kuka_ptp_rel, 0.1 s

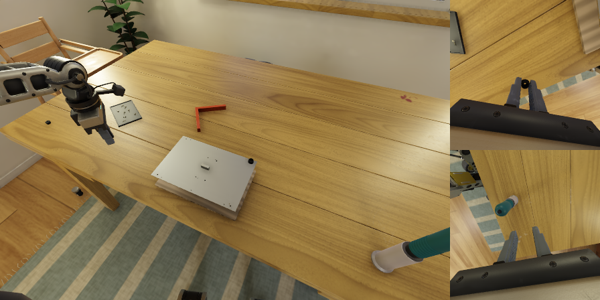R joints 85 101 -71 124 -81 101 -47, 277 -420 281, 0 0 -100, 94 -33 0, 30. L joints 84 58 -101 76 -89 73 -41, 490 397 105, 0 0 -100, -86 -51 0, 16. Torso joints 425. Base. Head 5 50. Camera 117 7 534, 64 6 -77, 10 -100 0

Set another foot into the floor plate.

L: PTP_REL {A1 0.11, A2 0.32, A3 -0.05, A4 4.61, A5 -1.27, A6 0.17, A7 4.46}
L: GRIP(0.3)
